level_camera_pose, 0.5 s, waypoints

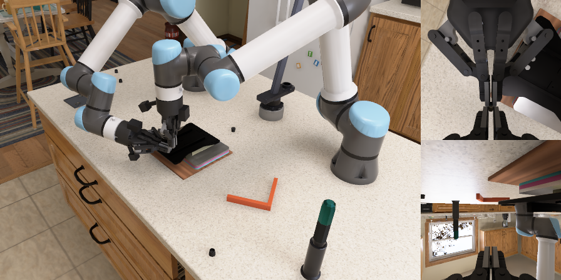R -139 648 904, 93 16 -33, 33 -1 94, 2. L -109 612 893, 0 100 0, 34 0 94, 5. Camera 761, 1 57 82, 100 -1 0
R465662476593516467533499594002 L473653473500600500534500594005

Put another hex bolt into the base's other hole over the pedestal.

R465662476593516467533499594017 L473653473500600500533500594000
